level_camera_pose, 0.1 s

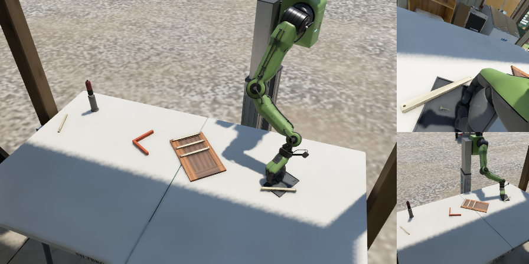R 351 1195 1032, 6 99 -15, -88 -1 -47, 2, tips 18 35 106, 18 59 108, 7 43 74, -10 40 66. Base. Camera 1197, -1 65 76, 100 1 0
R588799508506599485412499453002t500500500i500500500m500500500r500500500 B500500500

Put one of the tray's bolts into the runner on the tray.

R588799508506599485412499453001m500500499
